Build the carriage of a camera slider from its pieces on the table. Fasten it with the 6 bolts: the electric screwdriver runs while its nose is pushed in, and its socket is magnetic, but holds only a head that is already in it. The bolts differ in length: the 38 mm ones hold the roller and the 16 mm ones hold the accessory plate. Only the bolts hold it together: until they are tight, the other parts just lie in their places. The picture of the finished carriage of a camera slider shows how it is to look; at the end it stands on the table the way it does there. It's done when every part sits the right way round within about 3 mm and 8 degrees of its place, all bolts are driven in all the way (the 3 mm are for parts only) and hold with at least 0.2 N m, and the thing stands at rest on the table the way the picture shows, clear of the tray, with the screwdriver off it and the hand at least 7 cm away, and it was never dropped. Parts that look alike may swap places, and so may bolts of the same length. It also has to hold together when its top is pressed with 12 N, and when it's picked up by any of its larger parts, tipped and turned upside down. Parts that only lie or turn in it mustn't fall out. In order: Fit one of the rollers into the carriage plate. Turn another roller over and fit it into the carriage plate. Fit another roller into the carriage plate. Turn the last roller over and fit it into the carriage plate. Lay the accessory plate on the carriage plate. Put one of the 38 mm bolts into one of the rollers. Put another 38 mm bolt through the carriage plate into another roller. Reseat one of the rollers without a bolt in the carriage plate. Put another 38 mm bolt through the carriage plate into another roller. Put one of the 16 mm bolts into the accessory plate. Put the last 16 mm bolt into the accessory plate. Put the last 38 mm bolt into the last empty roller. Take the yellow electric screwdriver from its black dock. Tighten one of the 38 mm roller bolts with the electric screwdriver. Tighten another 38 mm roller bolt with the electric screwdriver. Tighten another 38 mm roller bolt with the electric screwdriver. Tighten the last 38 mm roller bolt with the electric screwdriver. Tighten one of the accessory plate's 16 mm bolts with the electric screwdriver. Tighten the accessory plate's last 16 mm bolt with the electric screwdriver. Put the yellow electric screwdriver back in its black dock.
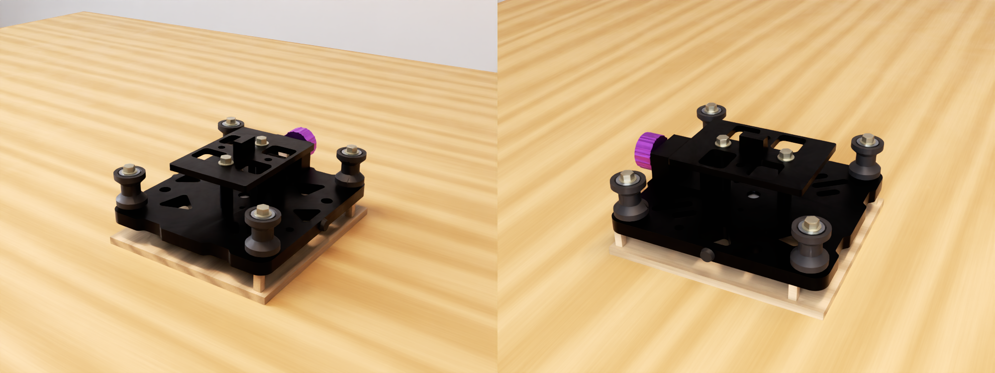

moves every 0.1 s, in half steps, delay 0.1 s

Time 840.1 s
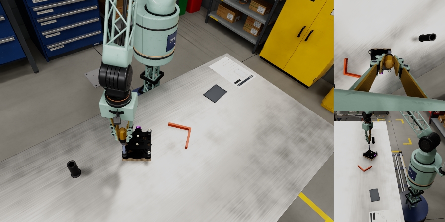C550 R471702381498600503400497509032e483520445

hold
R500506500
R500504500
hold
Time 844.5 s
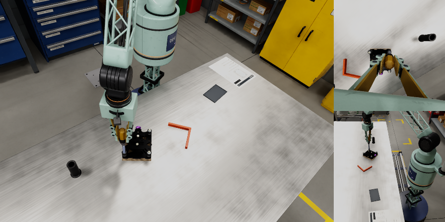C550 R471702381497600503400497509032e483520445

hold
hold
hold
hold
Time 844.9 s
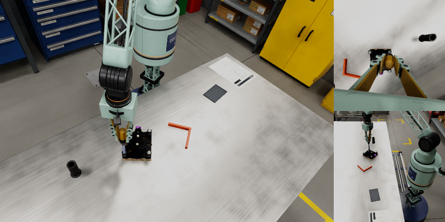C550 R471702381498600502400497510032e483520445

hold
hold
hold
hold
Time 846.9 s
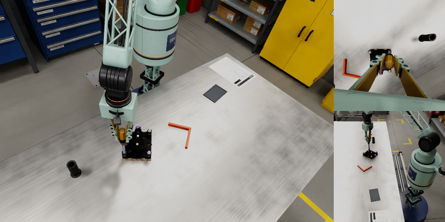C550 R471702381497600503400497509032e483520445

hold
hold
hold
hold
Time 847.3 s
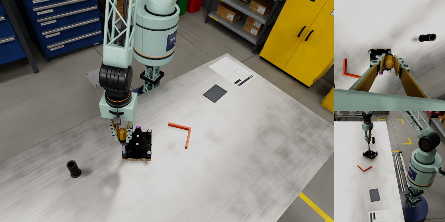C550 R471702381497600503400497509032e483520445

hold
hold
hold
hold
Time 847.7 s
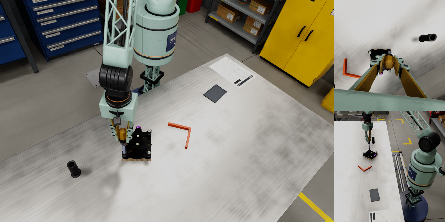C550 R471702381498600503400497509032e483520445

hold
hold
hold
hold
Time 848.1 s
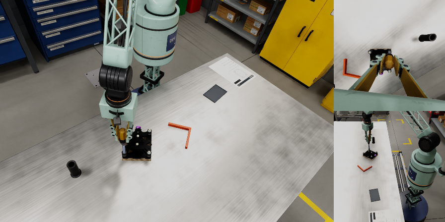C550 R471702381497600503400497509032e483520445

hold
hold
hold
hold
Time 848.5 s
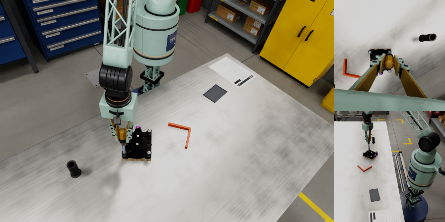C550 R471702381497600503400497509032e483520445

hold
hold
hold
hold
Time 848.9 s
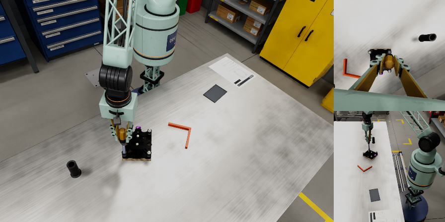C550 R471702381497600503400497509032e483520445

R500504500
R503498501
R503490501
R498480501
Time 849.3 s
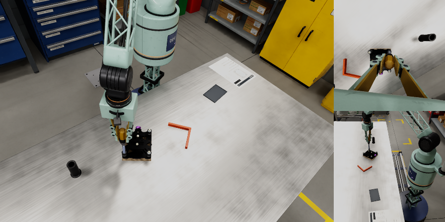C550 R471702381497600503400497509032e483520445

R498470501
R511464500
R528470500
R551480500
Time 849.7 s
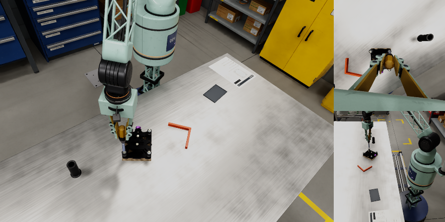C550 R472697381498600502400497510032e484517447

R570482500
R582486502
R586488502
R584492503
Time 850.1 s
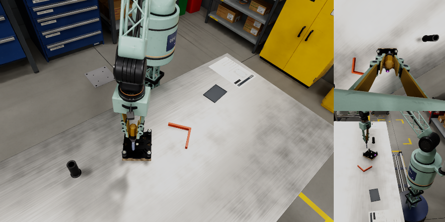C550 R485694381497600503401496510032e493513448

R577494501
R556504501
R529514502
R507516502
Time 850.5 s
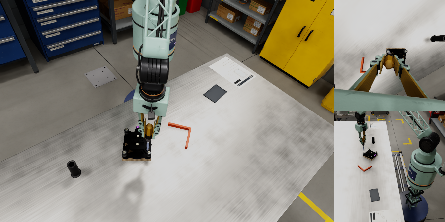C550 R500693381496600503401496509032e503512448

hold
hold
hold
hold
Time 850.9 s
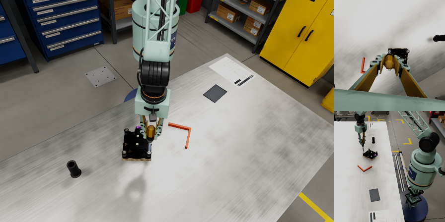C550 R501695381497600503400497509032e503514447

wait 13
R500500500
R498502501
R498504501
R499504503
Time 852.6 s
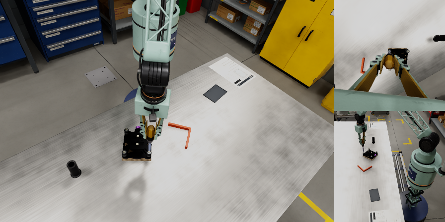C550 R501696382497600503400497509032e503514447

R501502502
R500502500
R500502500
R500504500
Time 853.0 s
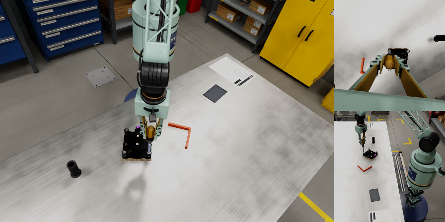C550 R501697382497600503400497509032e503515447

R500504500
R500502500
R500502500
R500502500
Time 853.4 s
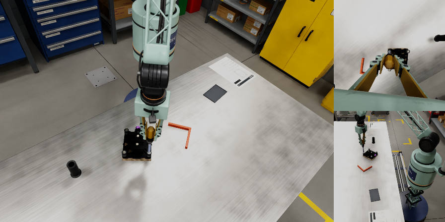C550 R501698382497600503400497509032e503515446

R500504500
R500504500
R500502500
R500502500
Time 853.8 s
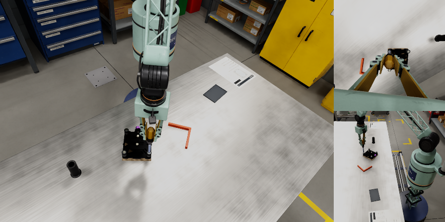C550 R501699382497600503400497509032e503516446

R500504500
R500506500
hold
R500506500
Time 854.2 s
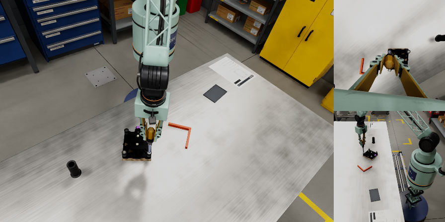C550 R501699382497600503400497509032e503517445

R498506501
R498508501
hold
R500506500
hold
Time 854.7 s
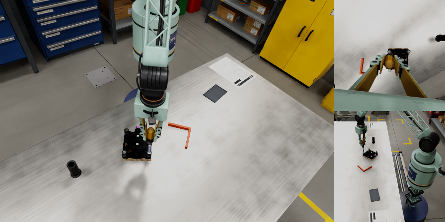C550 R501700382498600503400497509032e503517445

R501508497
hold
hold
hold
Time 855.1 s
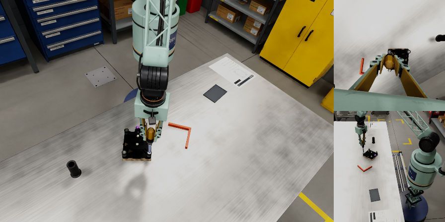C550 R501700382497600503400497510032e503517445

hold
hold
hold
hold
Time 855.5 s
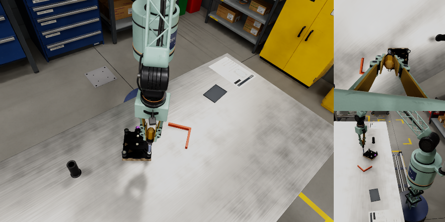C550 R501700382497600504400497509032e503517445

R499508498
R498508501
hold
hold
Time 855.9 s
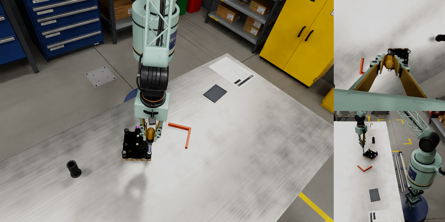C550 R501700382498600503400497509032e503517445

hold
hold
R500508500
hold
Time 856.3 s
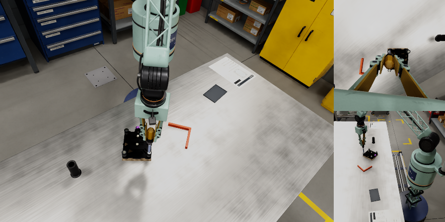C550 R501700382497600504401497509032e503517445

R499508498
hold
hold
hold
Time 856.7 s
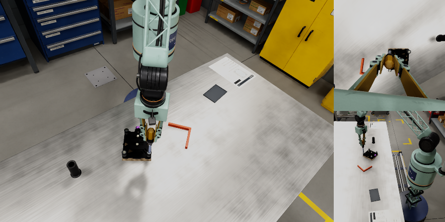C550 R501700381498600503400498510032e503517445

hold
hold
hold
hold
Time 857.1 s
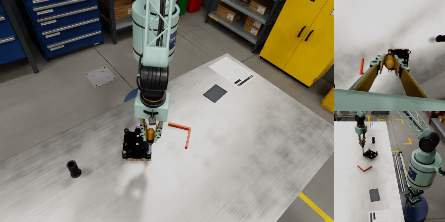C550 R501700381498600502400498509032e503517445

hold
hold
hold
hold
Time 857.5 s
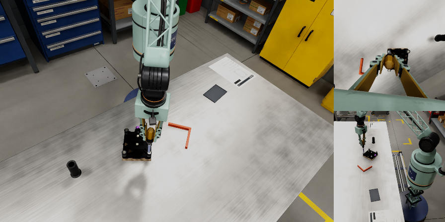C550 R501700382496600503401496509032e503517445

hold
hold
hold
hold
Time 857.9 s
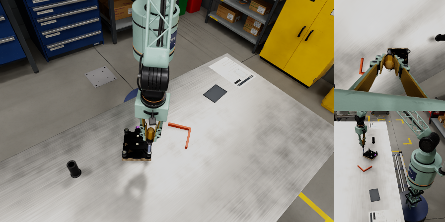C550 R501700382497600504401497509032e503518445

hold
hold
hold
hold
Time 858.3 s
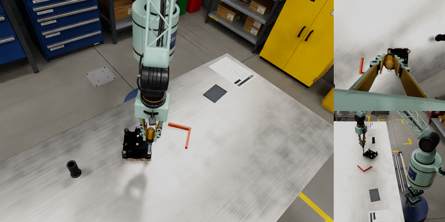C550 R501700382497600504401497509032e503518445

hold
hold
hold
hold
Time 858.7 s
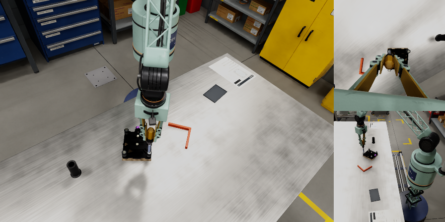C550 R501700382497600504401497509032e503518445

hold
hold
hold
hold
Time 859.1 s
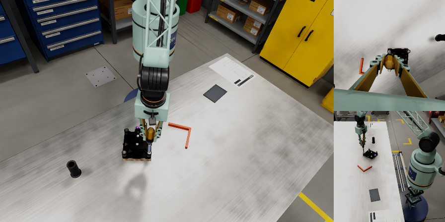C550 R501700382497600504401497509032e503518445

hold
hold
R501504497
R501498497
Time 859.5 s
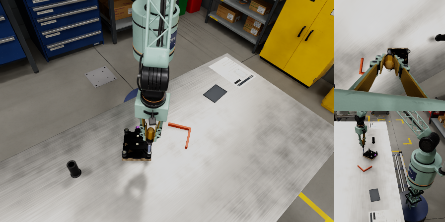C550 R501700382497600504401497509032e503518445

R503488497
R501478497
R500470496
R498464484
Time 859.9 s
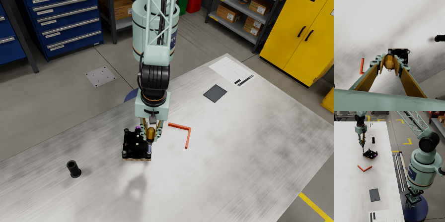C550 R501698381497600503401497509032e503516446

R497474475
R498498477
R500516487
R502514493
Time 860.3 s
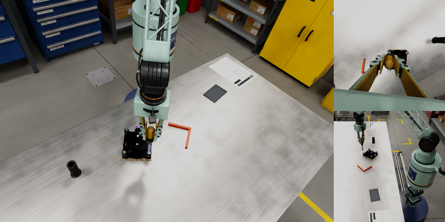C550 R501693378497600504400497509032e503515446

hold
hold
hold
hold
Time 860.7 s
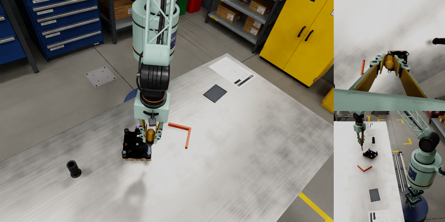C550 R501695377497600503400497509032e503516446

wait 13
R499496503
R500490511
R501484519
R500494523
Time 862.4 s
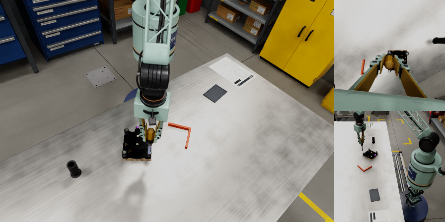C550 R501695378497600503400497510032e503515446

R501510521
R500516511
hold
R501496502502500499500
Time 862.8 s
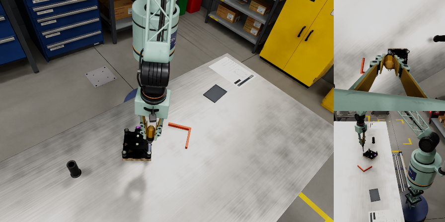C550 R501696381497600503400497509032e503514447

R500496500
hold
hold
hold
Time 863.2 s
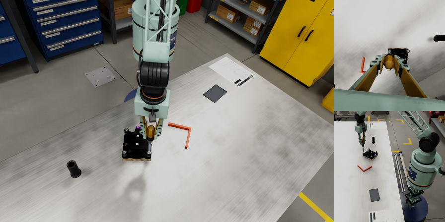C550 R501696381498600503400497509032e503514447

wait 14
R500500500
R501502502
R501504502
R500504500
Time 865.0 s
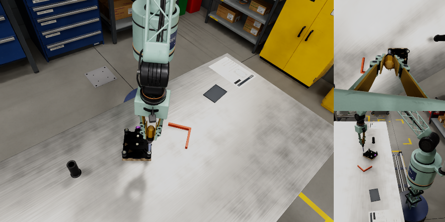C550 R501696382497600503400497509032e503515447

R500504500
hold
R500502500
R500502500
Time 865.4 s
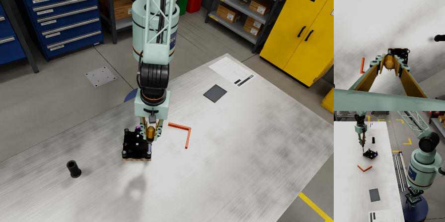C550 R501697382497600503400497509032e503515446

R500504500
R501504502
hold
R500502500
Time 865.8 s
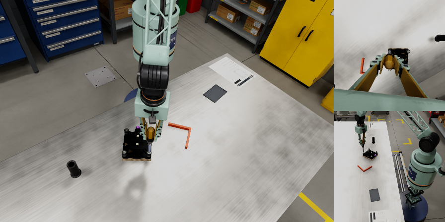C550 R501698382498600503400497509032e503516446

R500504500
hold
R500504500
R500506500
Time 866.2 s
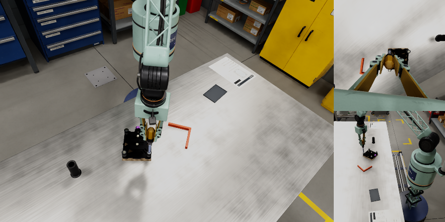C550 R501699382497600503400497509032e503517445

hold
hold
hold
R500506500
hold
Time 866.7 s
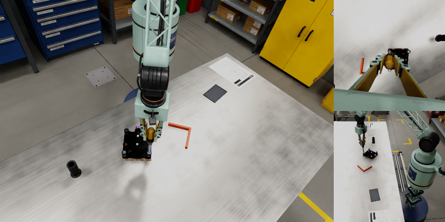C550 R501700382497600503400497509032e503517445

hold
hold
R500506500
hold
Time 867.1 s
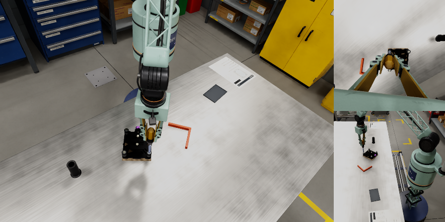C550 R501700381497600503400497509032e503517445

hold
hold
R500504500
R498502501
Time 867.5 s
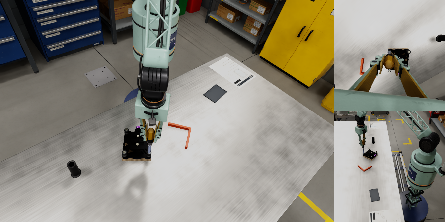C550 R501701381498600503400497509032e503518444

hold
R500504500
hold
R500506500
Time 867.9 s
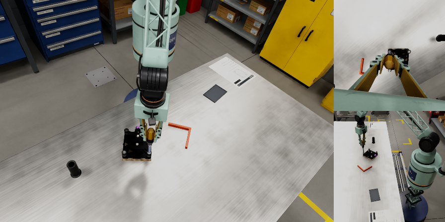C550 R501701382498600503400498510032e503518444

hold
hold
R500506500
hold
